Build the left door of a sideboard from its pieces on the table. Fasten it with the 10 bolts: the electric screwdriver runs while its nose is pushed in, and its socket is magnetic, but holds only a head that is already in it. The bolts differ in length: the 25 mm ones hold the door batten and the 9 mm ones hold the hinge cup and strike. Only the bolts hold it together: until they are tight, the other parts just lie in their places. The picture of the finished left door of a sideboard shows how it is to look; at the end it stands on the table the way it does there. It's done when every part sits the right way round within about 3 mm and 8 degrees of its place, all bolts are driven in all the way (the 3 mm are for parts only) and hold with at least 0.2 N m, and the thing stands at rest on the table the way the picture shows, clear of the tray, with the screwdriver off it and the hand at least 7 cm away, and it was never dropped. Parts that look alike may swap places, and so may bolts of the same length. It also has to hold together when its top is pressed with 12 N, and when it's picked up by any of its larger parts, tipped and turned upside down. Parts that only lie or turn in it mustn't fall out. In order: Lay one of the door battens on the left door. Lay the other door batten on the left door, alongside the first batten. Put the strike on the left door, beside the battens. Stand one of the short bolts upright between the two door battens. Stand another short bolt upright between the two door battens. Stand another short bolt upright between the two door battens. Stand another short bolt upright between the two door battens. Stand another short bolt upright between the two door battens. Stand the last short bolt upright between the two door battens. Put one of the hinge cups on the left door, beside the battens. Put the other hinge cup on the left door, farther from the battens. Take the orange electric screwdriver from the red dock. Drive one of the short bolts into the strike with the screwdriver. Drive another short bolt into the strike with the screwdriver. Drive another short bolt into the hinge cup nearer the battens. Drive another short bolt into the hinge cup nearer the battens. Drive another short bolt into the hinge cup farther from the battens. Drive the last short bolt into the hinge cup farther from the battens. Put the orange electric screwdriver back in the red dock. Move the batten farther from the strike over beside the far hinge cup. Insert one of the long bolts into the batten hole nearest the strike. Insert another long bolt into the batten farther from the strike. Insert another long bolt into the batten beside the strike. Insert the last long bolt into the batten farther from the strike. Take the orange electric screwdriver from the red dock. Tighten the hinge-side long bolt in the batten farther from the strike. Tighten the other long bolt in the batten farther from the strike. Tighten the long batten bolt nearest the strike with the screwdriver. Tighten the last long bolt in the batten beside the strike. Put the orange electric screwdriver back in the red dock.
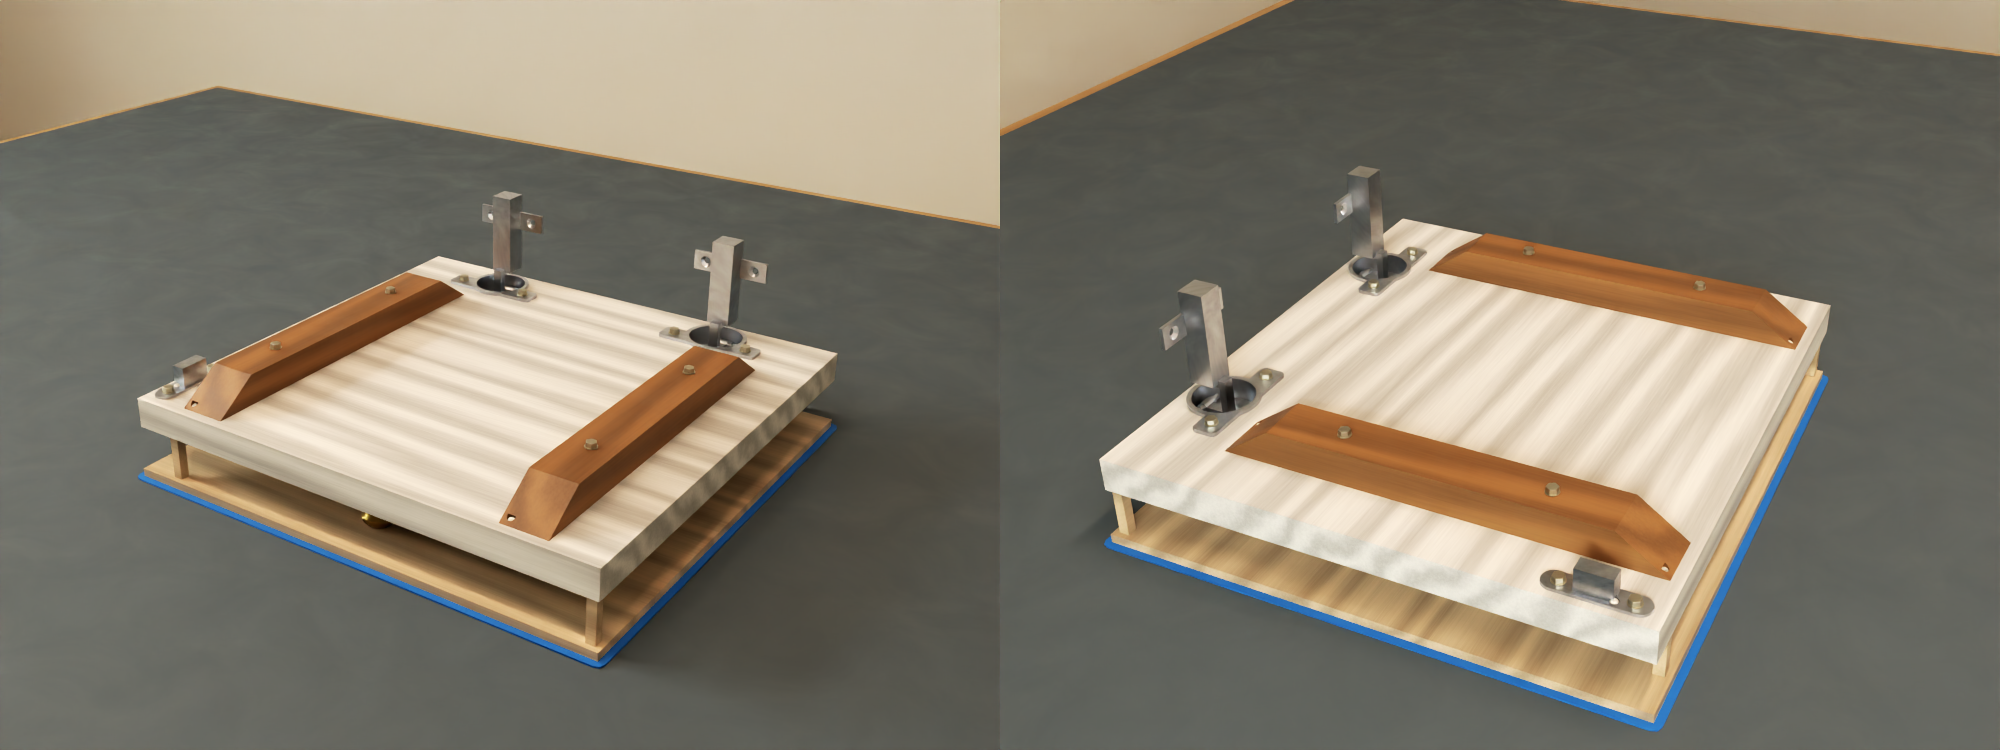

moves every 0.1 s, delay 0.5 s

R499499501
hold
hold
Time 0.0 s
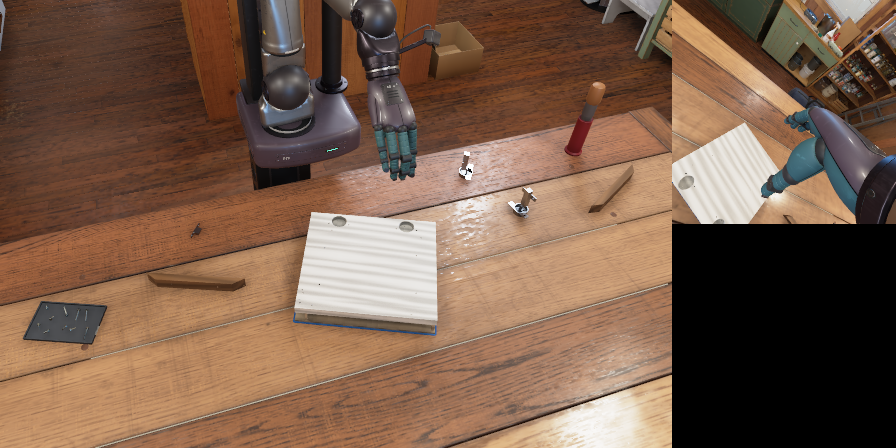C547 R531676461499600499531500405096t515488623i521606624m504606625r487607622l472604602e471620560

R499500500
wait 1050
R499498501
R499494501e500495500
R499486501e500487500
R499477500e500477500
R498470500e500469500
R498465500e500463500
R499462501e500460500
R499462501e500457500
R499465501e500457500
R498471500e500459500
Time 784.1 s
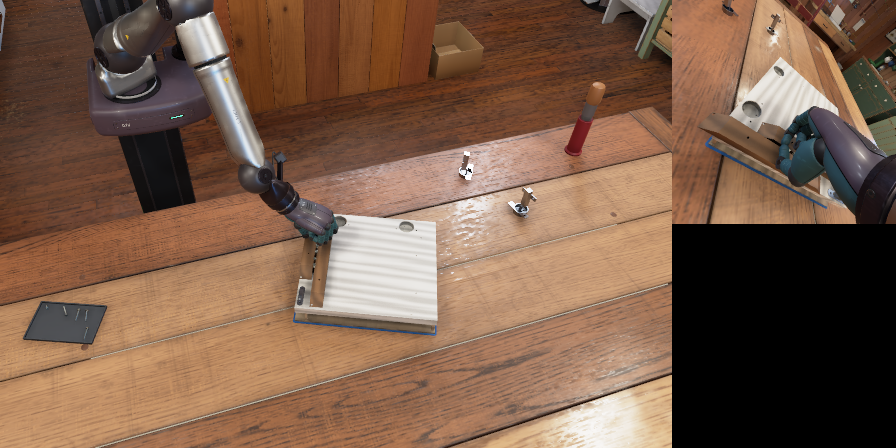C547 R494756476505600499600495491000t518541606i519554608m506544568r490542560l478540555e433631512

Rt500498500i500502500m500500502r500500502l500500502
Rm500499504l500499502
Rm500499505r500500502l501499503
Rt500497500i499502500m500500504r500500502l500500502
Rr500500502l500500502
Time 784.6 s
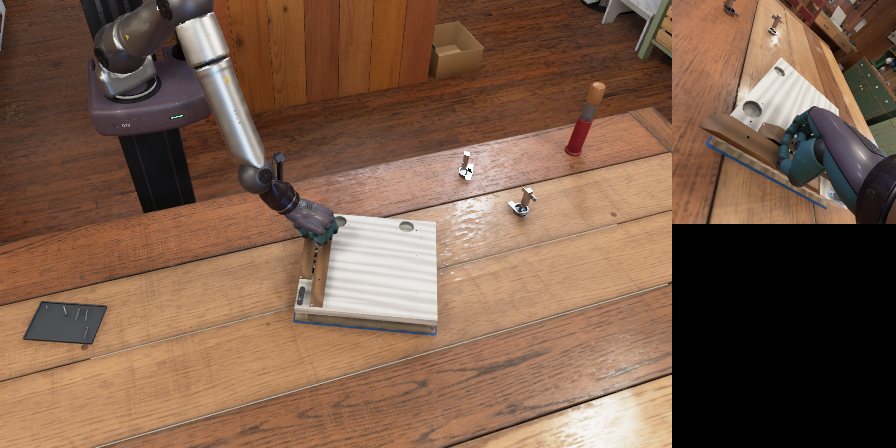C547 R494756476504600499600496492000t517540606i519555608m506544568r490542560l478540555e433631512

Ri499502500r500500502
Rt500497500i500503500m500500501
R499498501t500498500i500502500r500499501
hold
Rr500499501
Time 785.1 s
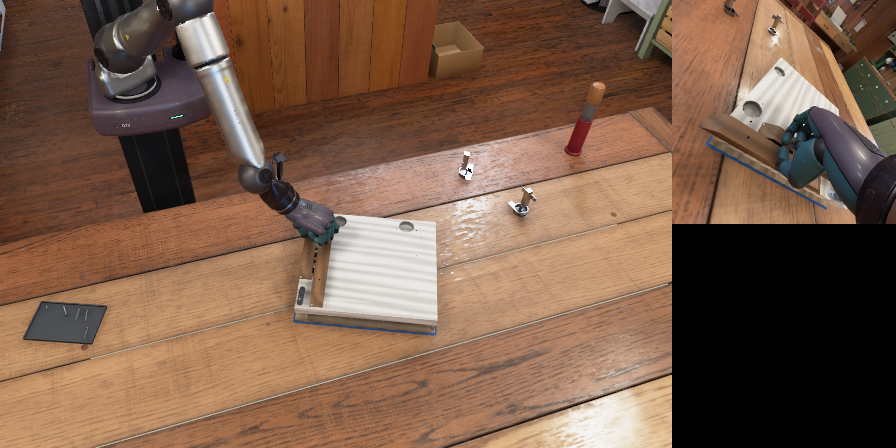C547 R494756476504600499600496492000t517537606i519557608m506543573r490541563l479539558e433631512

R499498500
R499497500
R499494500
R499491501
R499488499
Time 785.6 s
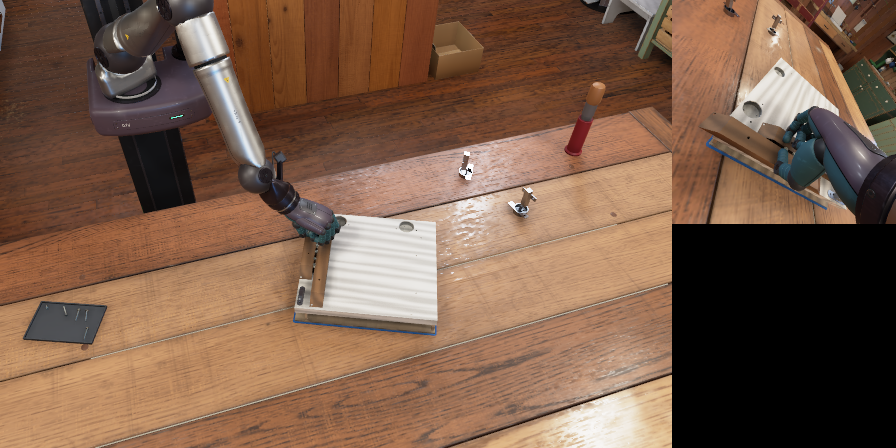C547 R494756476504600499600496492003t517534606i518560608m506544574r490540566l478539559e433631512

R498486497
R498486496
R499488497
R499492499
hold
hold
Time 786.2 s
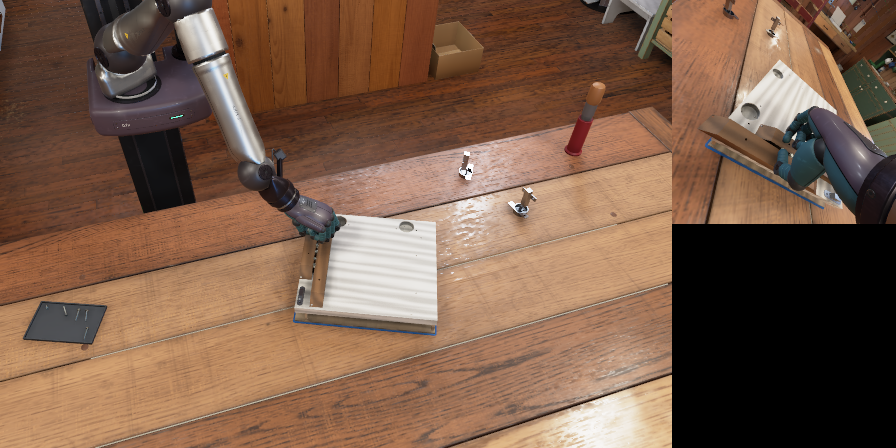C547 R494753476504600499600496492003t517534606i518560608m506544574r490540566l478539559e432629513

hold
hold
hold
hold
hold
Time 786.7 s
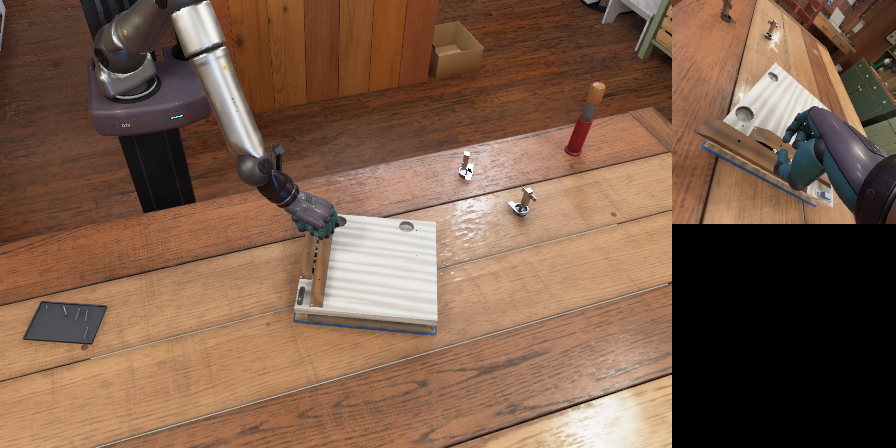C547 R493749475504600499600496492003t517534606i518560608m506544574r490540566l478539559e431627514

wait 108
R499495501
R499488501
R493481499500501500500t500498500i499502500
R481476496
R465477491500502500500t500496500i499504500
R449483486499502500500
R440491483499503500500t500496500i500504499
R436498482499503500500t500497500i500503500
R435501483500503499500t500496500i500504500
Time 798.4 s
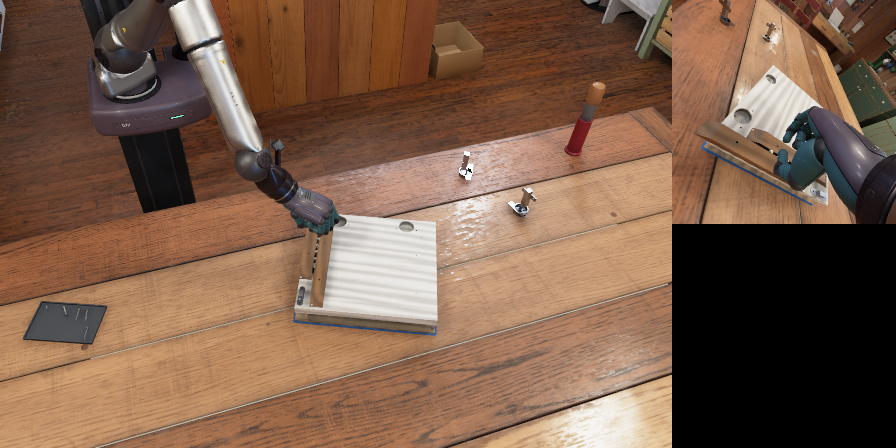C547 R492744474504600499600496491005t517532606i518561608m506544574r490540566l478539559e429624516

R435502483500503499500
R435502483500503500500t499496500i499504500
R435502484499503500500
R435503484499504500500t499496500i499504500
R436505484500504499500t500497500
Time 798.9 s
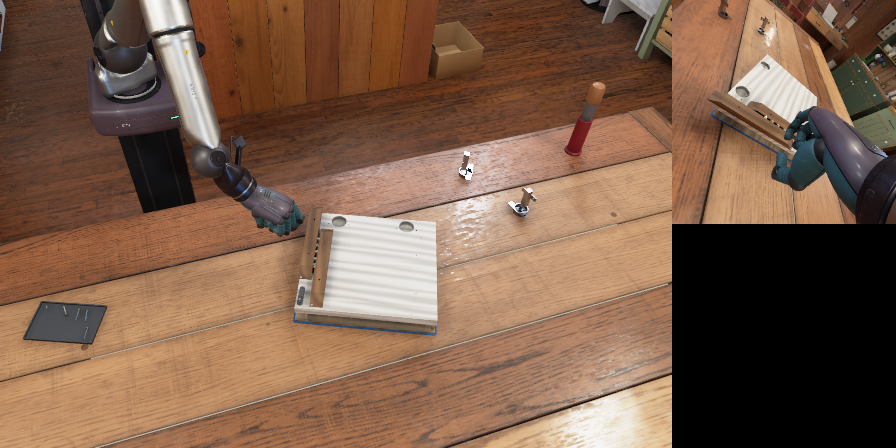C547 R467740467505600498599495487013t517527606i518567608m506544574r490540566l478539559e418617514

R436506483t500496500i500504499
R435507484500503500500
R434507484500503500500t500496501i500504500
R435508484500504499500
R436508483500504499500t499496501i499503501
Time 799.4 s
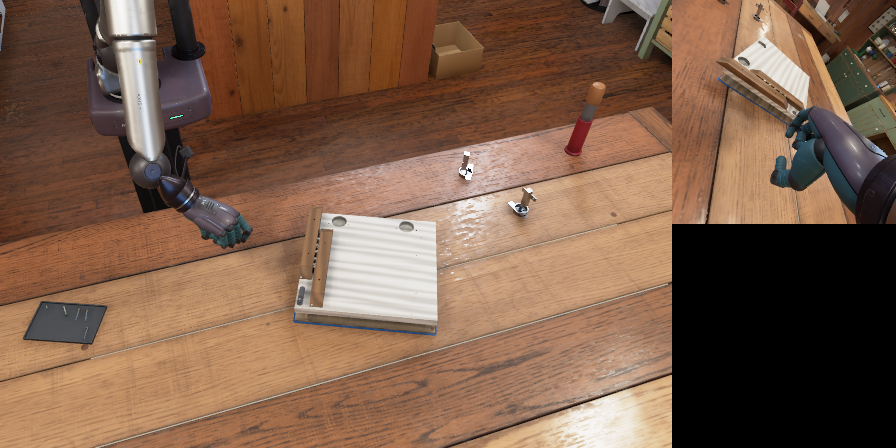C547 R440742459506600497598494482021t516522606i517572608m506544574r490540566l478539559e408616508

R437508484500504499500i499502500
R437508484500504499500t499496502i499503502
R435509484500504499500
R435509483500503499500t499497504i499503505
R434510483500503499500
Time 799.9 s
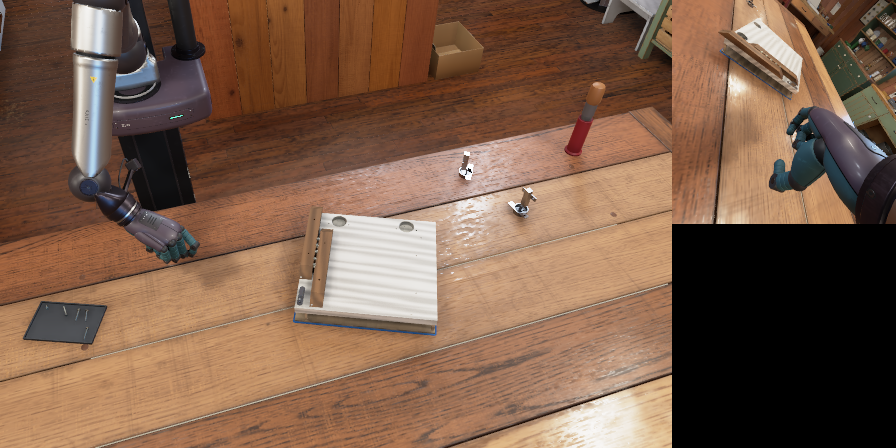C547 R410745450507600497597493477029t516517607i516577608m506544574r490540566l478539559e398621498

R435511484500504498500t500497505i500503505
R437513484500504498500t500498503
R439515484500504498500t500498503i500502503
R442518485500504498500
R449521487t500499501
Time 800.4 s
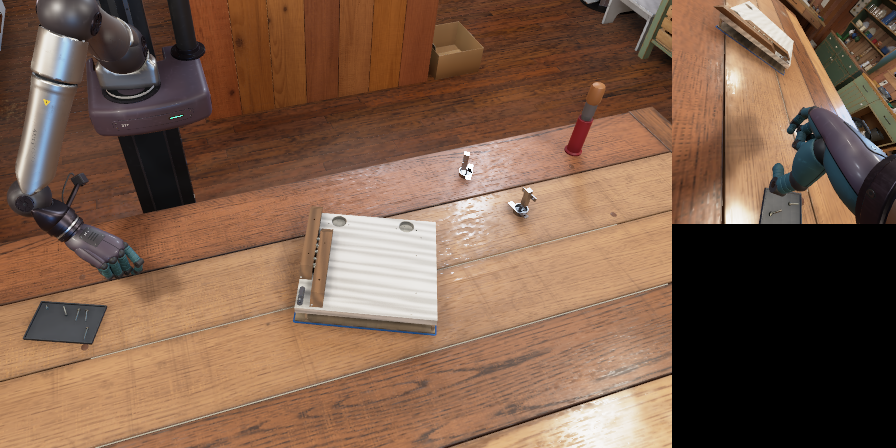C547 R385749443508600497596491472035t515512611i515581612m506544574r490540566l478539559e385628489

R462524491499503499500
R476524495
R488522498
R495516499
hold
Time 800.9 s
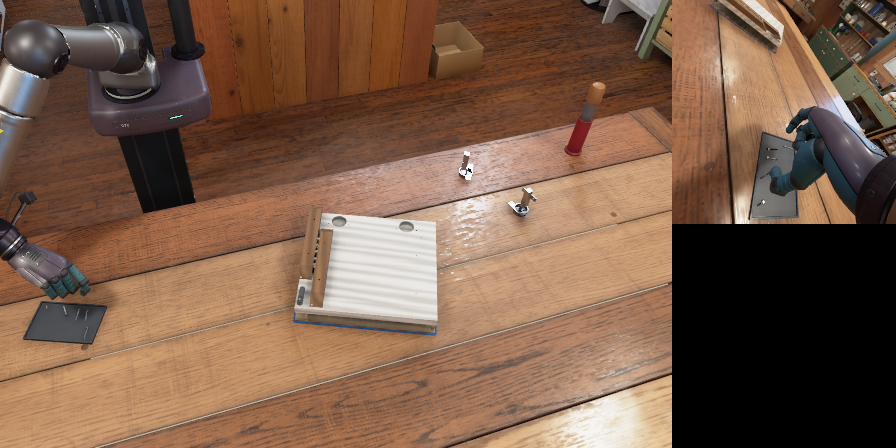C547 R359756436511599497593488466039t515510615i515584616m506544574r490540566l478539559e370641480

hold
hold
hold
hold
hold
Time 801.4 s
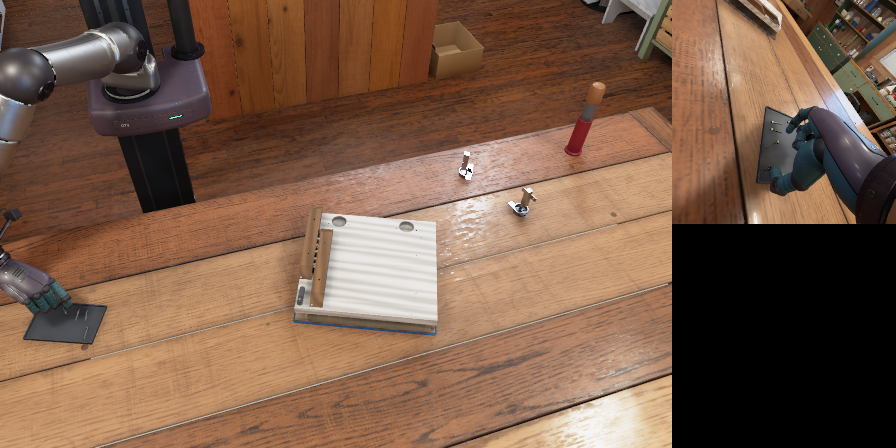C547 R352765434512599496593488465040t515509615i515584617m506544574r490540566l478539559e364650477

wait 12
R500504501e496502500
R500508500
R500511500501499500500
R500509500
R502505500
R504502500
R506500500
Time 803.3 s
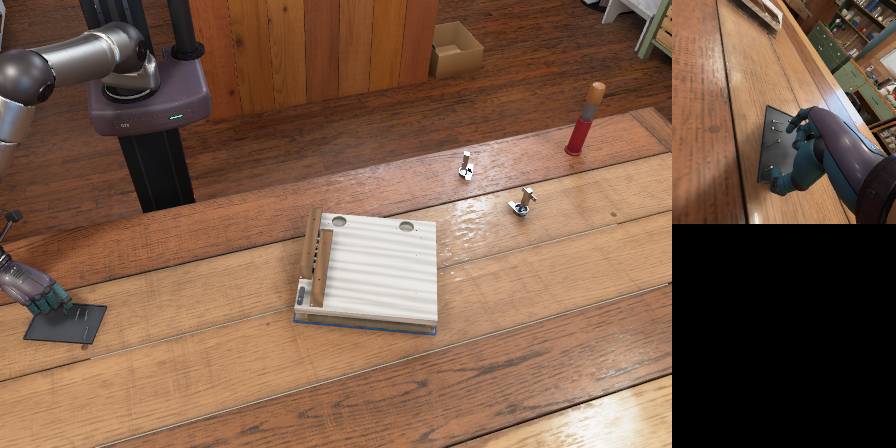C547 R352766434512599496593488465040t515509615i515584617m506544574r490540566l478539559e363650477

R507500500
R507499500
R506499500
R506499500
R507499499
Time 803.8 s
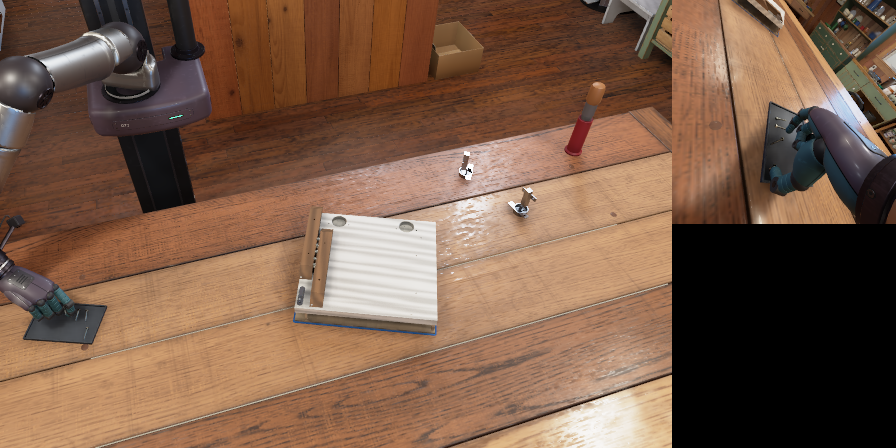C547 R354769433512599497593488466040t515509615i515584617m506544574r490540566l478539559e363653476

R508499499
R507499499
R504496501
R501492502t500502498i500497496
R499487502t502512491i502489491
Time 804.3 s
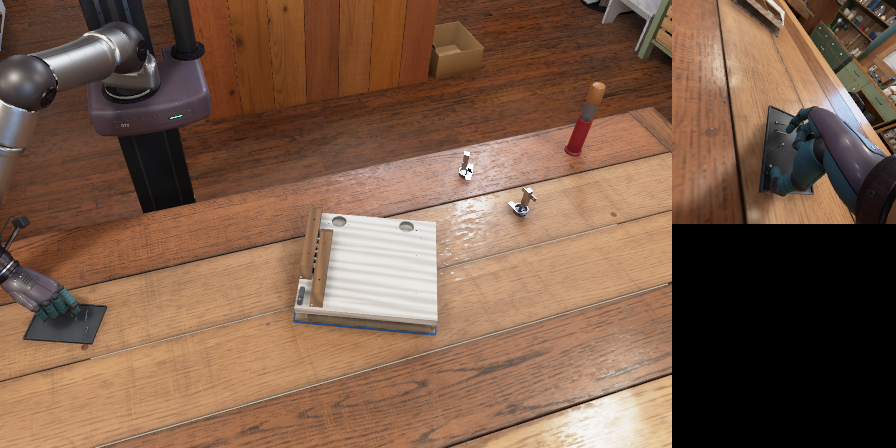C547 R356769433511599497593488466040t515509615i515584617m506544574r490540566l478539559e365652476

R499485502i502489492
R499488501t501510494i501491495
R499493501
Rt499500499i501493498m500500499r500500499
Rt500508498i502486495m500500497r500500497l501501498
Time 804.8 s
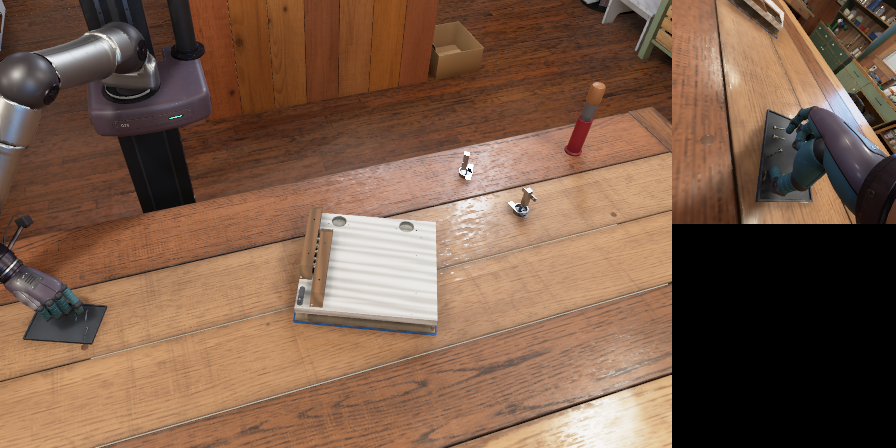C547 R358766433512599497593488466029t516517610i516576610m506544574r490540566l478539559e366650477

Rt502517494i504480490
Rt500499501i499504502m500500501r500500501l500500501
Rt500495502
hold
hold
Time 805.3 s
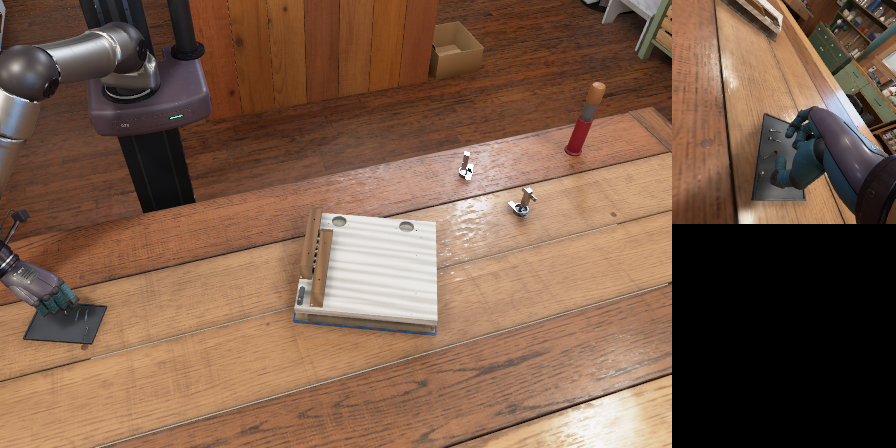C547 R357764433512599497593488466016t516523606i518565606m506544573r490540565l478539559e367648477

hold
hold
hold
hold
hold
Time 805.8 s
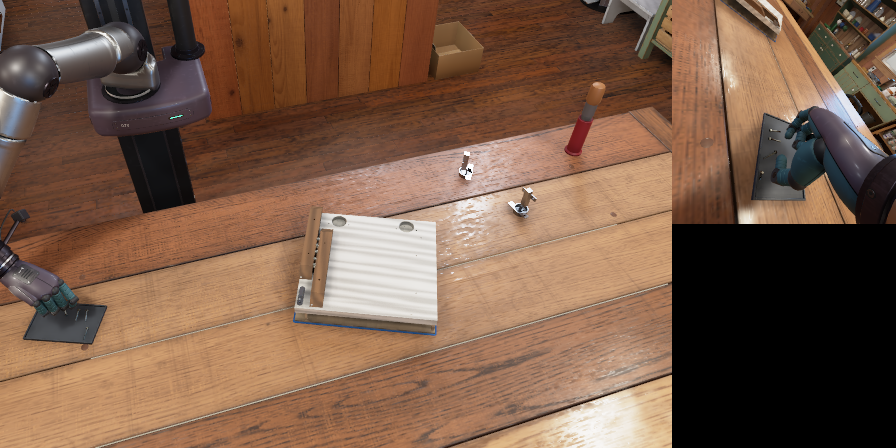C547 R357764433512599497593488466017t517524607i517569608m506544574r490540566l478539560e367648477

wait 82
Ri500501500
R500494501
R500488501499501500500t500498500i500502500
R499486501498504500500i500502500
R498489501497509500500t500498500
R497494501496514499500t500497500i500503500
R496497501496518499500
R495499501496520499500t499495500i499504500
R495500501497521499500t499497500i499502500
R496500501497522499500t499495501i499504500
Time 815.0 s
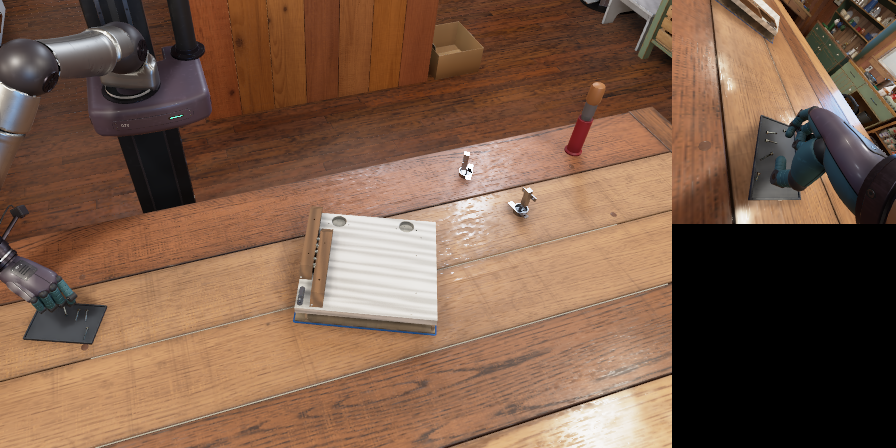C547 R357760433511599494592487462020t517523607i517571608m506544574r490540566l478539560e367644479

R496500500498522499500t500498500
R496500500499522500500t499496503i499505503
R496501501501522500500t499497502
R495501501502522500500t499496505i499504505
R495502501502522499500
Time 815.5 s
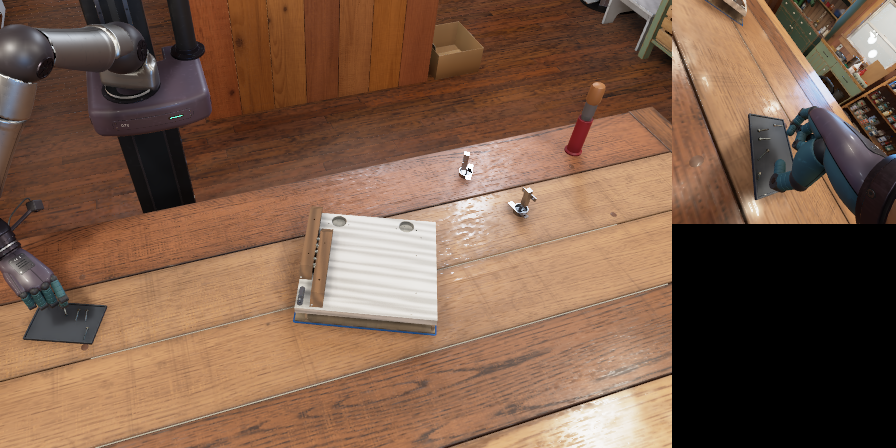C547 R355760432510598486577483438027t516517607i516576608m506544574r490540566l478539560e366640482

R495502500503521499500t500497504i500503504
R496502500503520499500
R496502500504517500500t500498503i500501503
R497503500503514500500
R498506500502509500500i500500501
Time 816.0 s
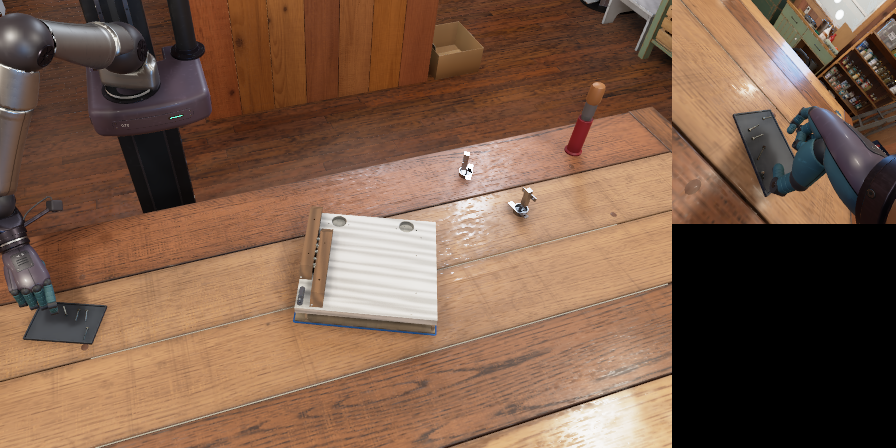C547 R353760432506599485549484414036t515512612i515583613m506544574r490540566l478539560e367636484

R499510500
R499509500
hold
hold
R500500501
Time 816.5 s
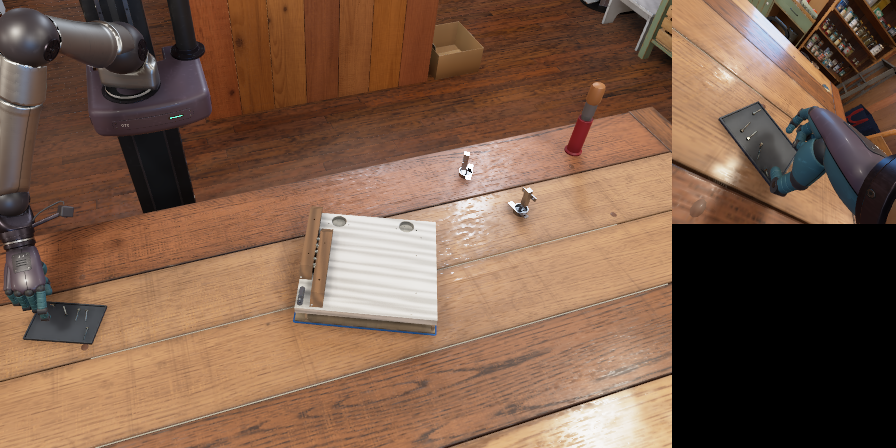C547 R351762432503599488530488405040t515509615i515584617m506544574r490540566l478539560e370635484

hold
hold
hold
hold
hold
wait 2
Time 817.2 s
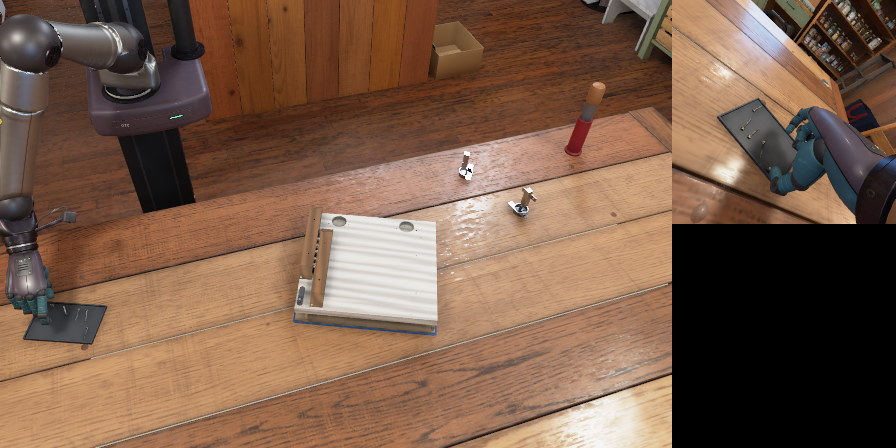C547 R351764432503599488529488405040t515509616i515584617m506544574r490540566l478539560e370637483

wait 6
R500502500
R499507499
R499510499
R500509499
R501506498
R501503497
R501501496
R500499495
R500498494
R501498493
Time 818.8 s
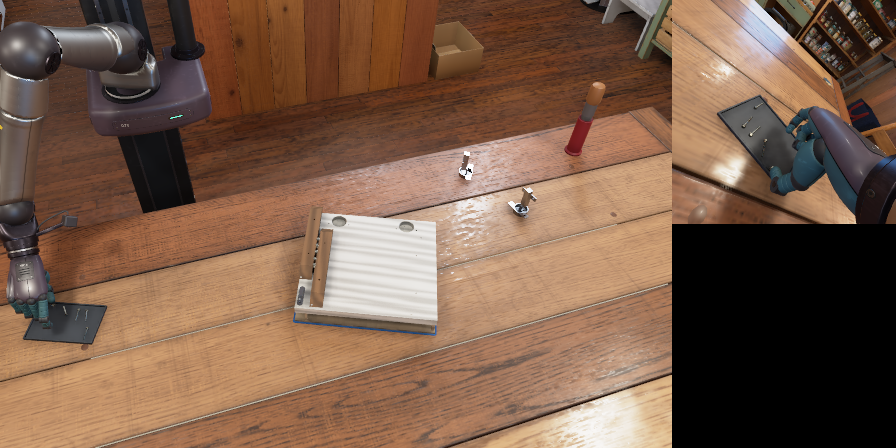C547 R351768431503599488529488405040t515509616i515584617m506544574r490540566l478539560e369640481

R501499493
R502500494
R501500495
R501500494
R500497496
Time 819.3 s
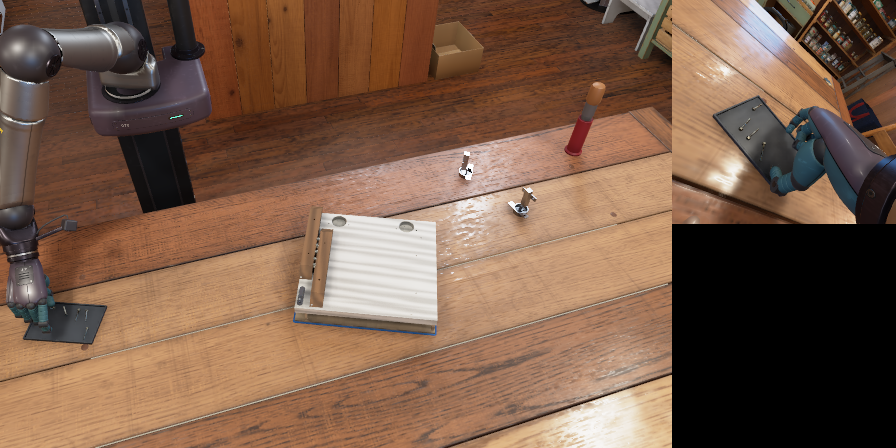C547 R351768428503599488529488405039t515510616i515584617m506544574r490540566l478539560e369640481

R499493499
R499489502t502510492i502489491
R499486503t502512491i502488491
R499487502t501511492i501490493
Rt501507497i501495498
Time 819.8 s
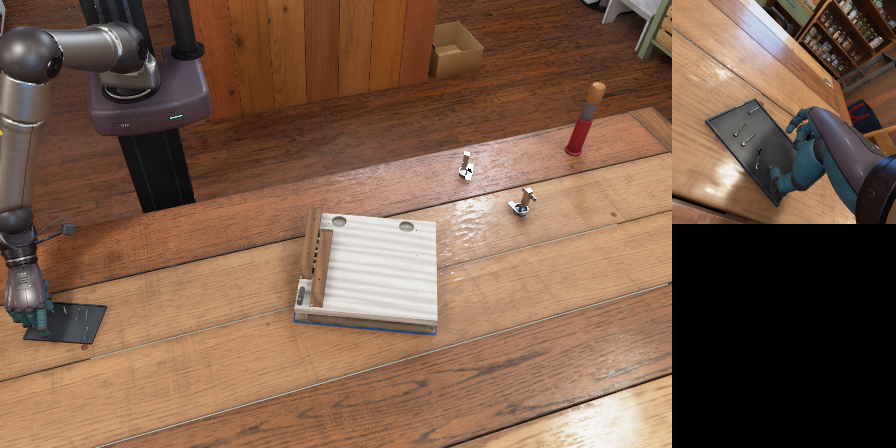C547 R352768425503599488529488405040t515509615i515584617m506544574r490540566l478539560e369641480

R500496501t500501499i501491497m500500499r500500499l501500499
Rt501509498i503485494m500500497r500500497l501500497
Rt502517494i504480490
Rt500501500i499506502m500500502r500500501l500500501
R500499501l500500502
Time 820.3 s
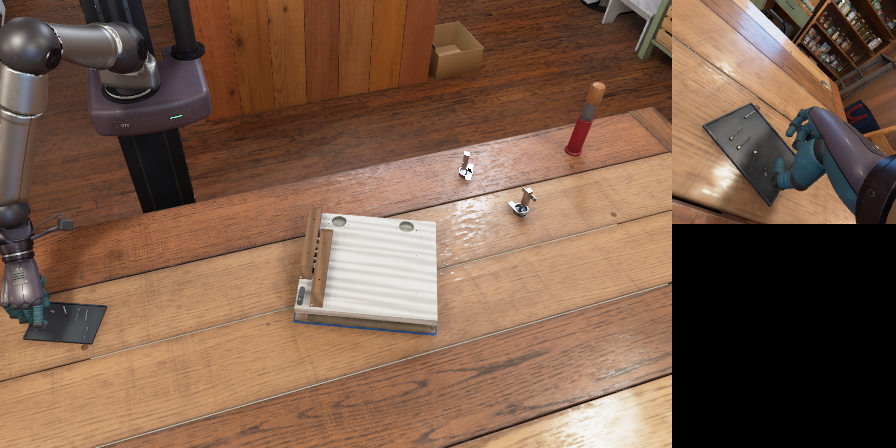C547 R351763426503599488529488405021t516522607i517571608m506544574r490540566l478539560e369637483

Rt499490503
Rr500500501l500500501
hold
hold
hold
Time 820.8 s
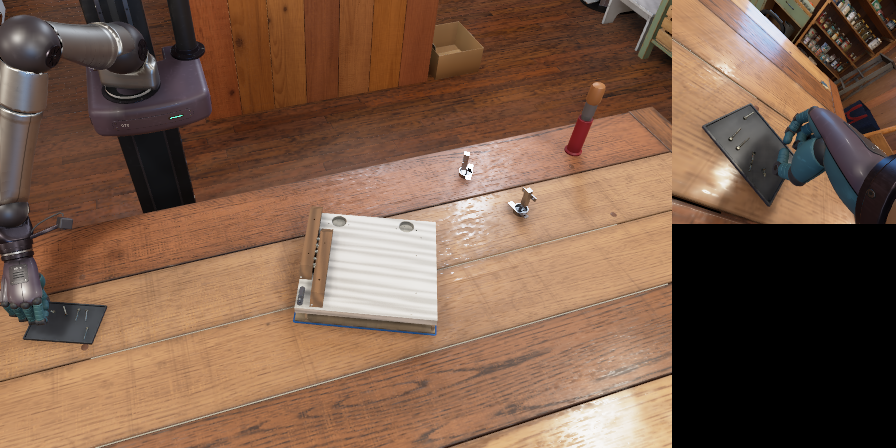C547 R351763426503599488529488405010t517529605i518565606m506544574r490540565l479539559e370637483

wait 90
B500496500
B500485500
B500470500
B501456500
B501446500
B501441500
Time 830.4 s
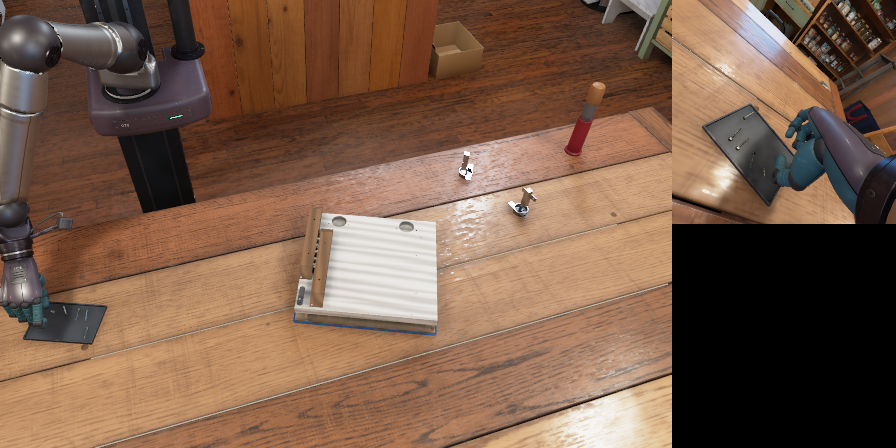C547 R351763426503599488529488405017t517524606i517570607m506544575r490540566l479539560e369637483

B501441500
B501445501
B500452501
B500463500
R501499502500500500500 B500478500
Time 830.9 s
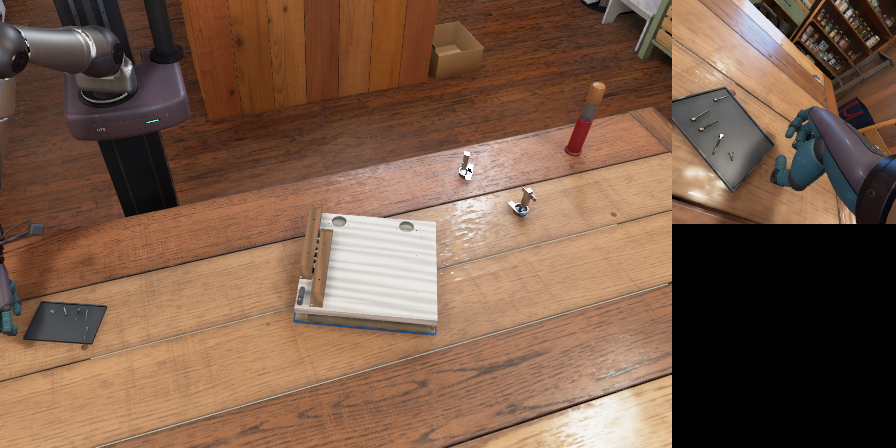C547 R329763418503599488529488405017t517524606i517570607m506544575r490540566l479539560e347637475

hold
hold
hold
hold
hold
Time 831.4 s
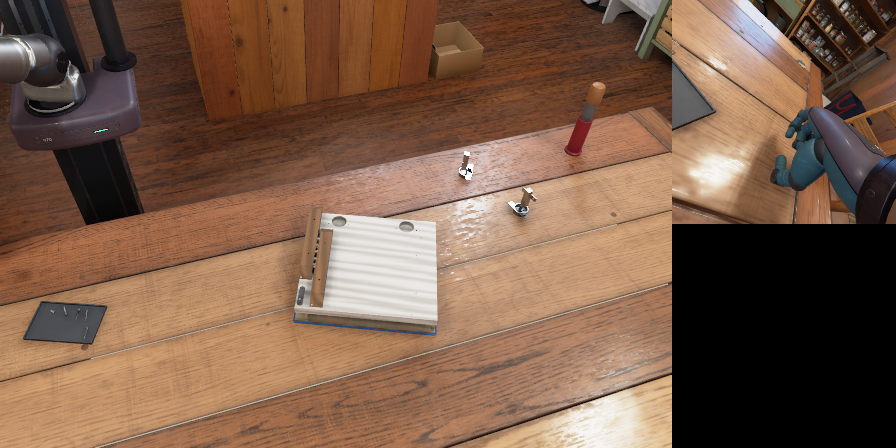C547 R307763411504599488529488405017t517524606i517570607m506544575r490540566l479539560e325637468

R500499500
hold
hold
hold
hold
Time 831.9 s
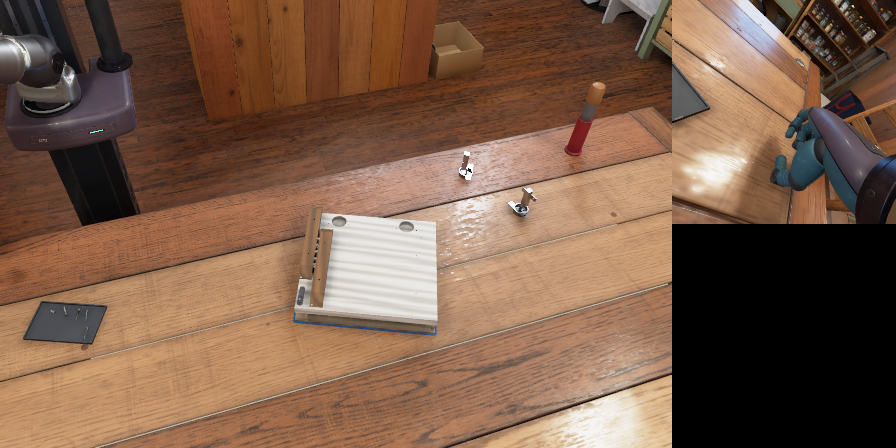C547 R308763411503599489529488405017t517524606i517570607m506544575r490540566l479539560e325637468

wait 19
R500498501
R500490501
R502481501500499500500t500501500
R506476503500493500500t500504499i500496499m500500499r500500499l500500499
R510477506500487500500t501510497i502491497m500500497r500500497l500500497
R513483508500481500500t502516494i503485493l501500497
R515488509500479500500t502517493i503485493m500500497r500500497
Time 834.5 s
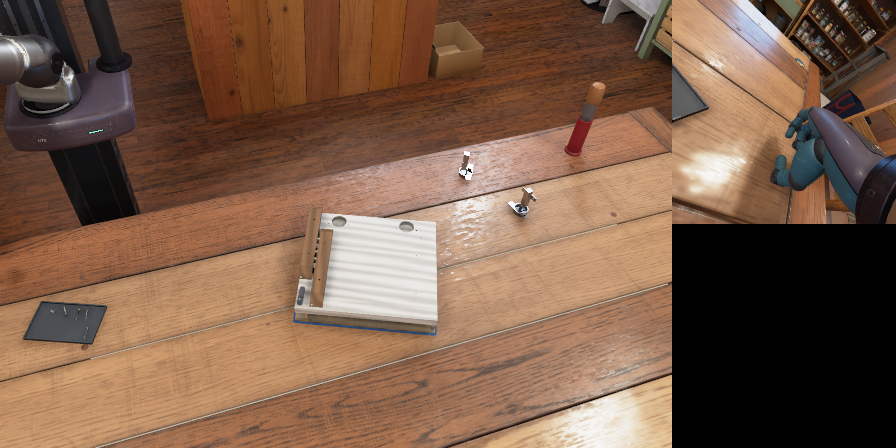C547 R308762411503599489529488405017t517524606i517570607m506544575r490540566l479539560e326636468

R515492509500477500500t501511496i501491497m500500497r500500497l501501497
R515494509500477500500t500504501i500497502m500500497
R515496509500477500500t499489504i498509506m500500502r500501503l500500503
R515497509500477500500t499489505i498509506m500500502l499501503
R516498508501477499500m500501503l500500503
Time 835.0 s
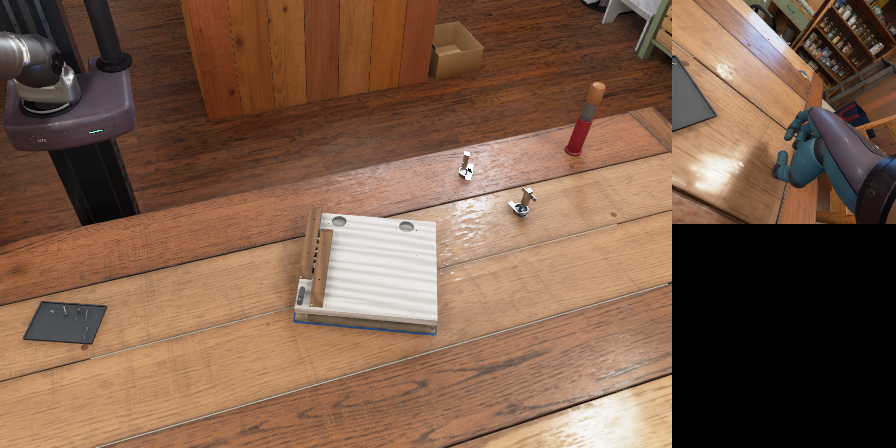C547 R311754413505599489544488411000t518537602i519558602m506544572r490540563l479539557e325630472

R516499508501477499500t500497502i500502501m500500502r500500502l500500502
R516500508500478500500
R516500508500478500500m500499502r500499501
R516500509500477500500t500503499i500497499m500500501r500500499
R515500508500477500500t500506498i500494498m500500497r500500497l500500497
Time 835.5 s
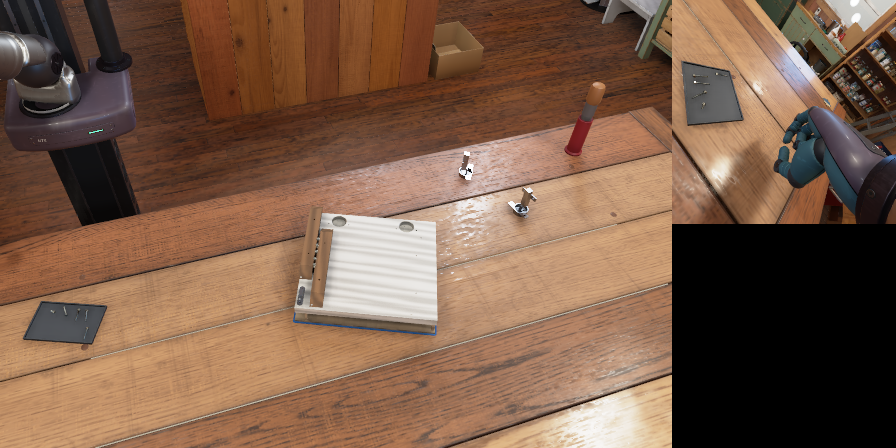C547 R318752416508599491571488431005t518533605i518562607m507544571r490541564l479540558e325631472

R515501508500477500500t501510496i501491496m500500497
R516501508500478500500m500500497r500500497l501500497
R516502508501477500500t499497502i499503502m500500502r500500502l500500502
R516501508501477500500t499494503r500500502l500500502
R517502508500477500500
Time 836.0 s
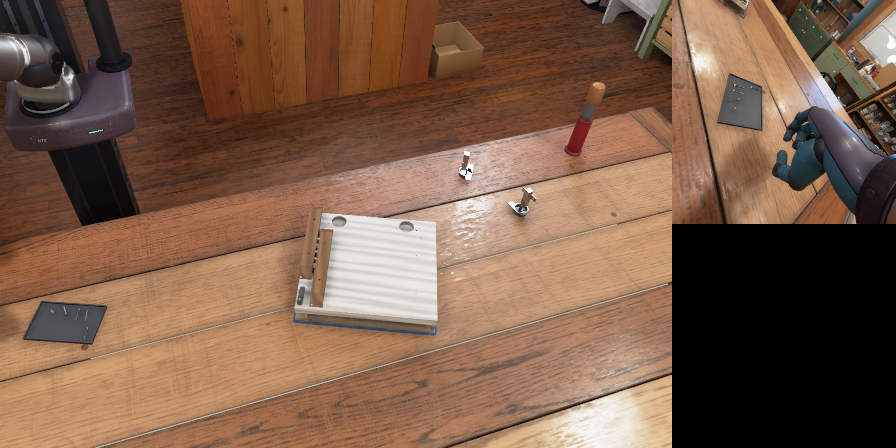C547 R325752420510599495590489459005t518533606i518561607m507543574r490540565l479539559e327634470

R518502509500478499500m500500502r500500502l500500501
R517503509500478499500
R517502508500477500500r500500501
R516502509500477500500
R516502509500477500500
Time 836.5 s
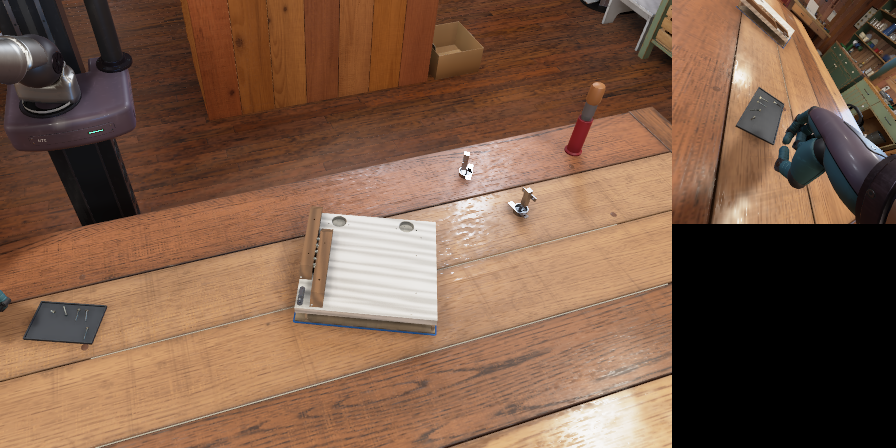C547 R332753423511599499599489495002t517535606i518560607m507543573r490540565l479539559e331637467

R516503508500478500500
R516504507500478500500
R516505508501477500500
R516506509500477500500
R516507508500477500500
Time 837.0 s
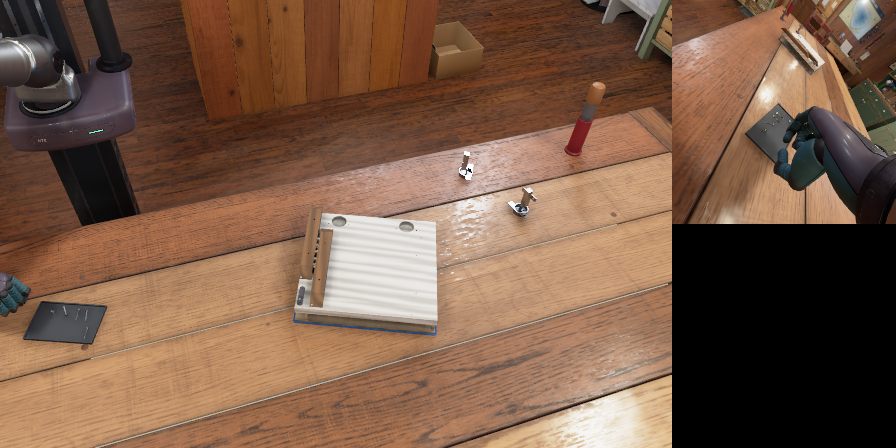C547 R339755427511599503596489526003t517534606i518560608m507543574r490540566l479539559e336641465

R515509508500478500500
R515511507500479500500e514513496
R514514507500481500500
R511519506500485501500
R508522504500491501500
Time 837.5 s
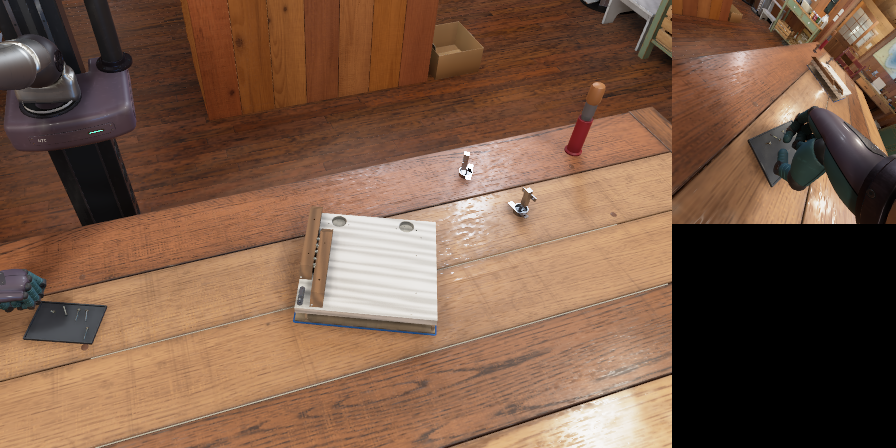C547 R346757430510599506582488556003t517534606i518560608m507543574r490540566l479539559e343645463

R505522502500496500500
R502518502
R500511501
hold
hold
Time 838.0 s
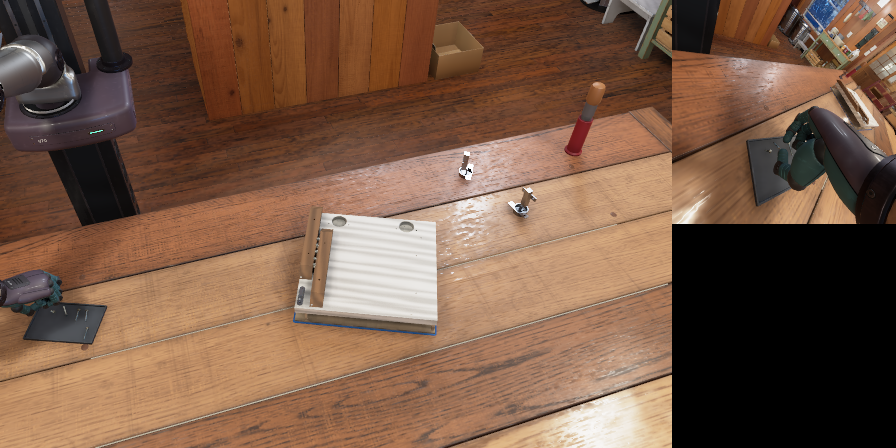C547 R351763433507599509563489577003t517534606i518560608m507543574r490540566l479539559e349651462

hold
hold
hold
hold
hold
